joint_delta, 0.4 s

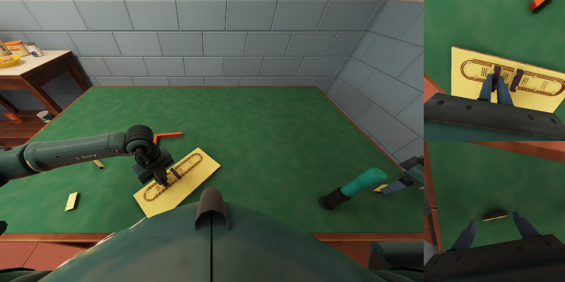R joints 97 92 -118 77 -85 70 141, 322 -636 45, 1 0 -100, -39 92 0, 78. L joints 65 52 -85 124 -111 87 118, 347 180 45, -1 0 -100, 72 -70 0, 12. Torso joints 350. Base. Head 0 48. Camera 108 0 516, 67 0 -74, 0 -100 0

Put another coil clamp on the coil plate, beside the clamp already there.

L490499495497483491506488 E499500
